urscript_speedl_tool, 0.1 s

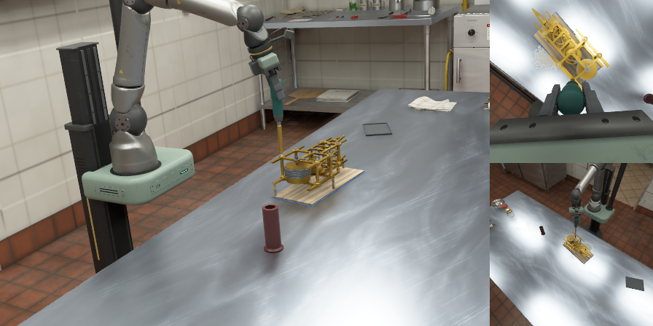R 59 385 1719, 28 96 6, 23 0 -97, 35. Base. Camera 1443, -3 32 95, 100 9 0

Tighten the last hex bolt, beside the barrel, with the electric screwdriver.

speedl(in_tool([-0.006, 0.002, 0.009, 0.00, 0.00, 0.00]), a=5)
rq_move(198)
set_base([0.000, 0.000, 0.00])
